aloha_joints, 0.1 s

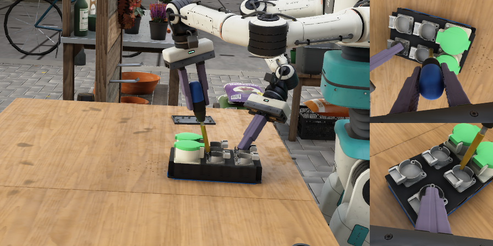R joints 83 6 -128 117 9 -54 -82, 349 117 827, 42 57 -71, 80 -60 0, 0. L joints 81 34 -79 80 97 -98 -14, 482 159 956, -22 -15 -96, 85 46 -26, 36. Torso joints 394. Base. Camera 337 1789 1363, 10 -96 -27, -99 -12 6
[1.418, 0.590, -1.376, 1.404, 1.692, -1.703, -0.246, 0.28, 1.442, 0.105, -2.235, 2.040, 0.161, -0.946, -1.425, 0.00, 0.394, 0.000, 0.000, 0.000]

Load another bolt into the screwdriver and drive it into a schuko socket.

[1.430, 0.579, -1.371, 1.382, 1.706, -1.724, -0.246, 0.21, 1.422, 0.091, -2.253, 2.005, 0.179, -0.925, -1.429, 0.00, 0.393, 0.000, 0.000, 0.000]
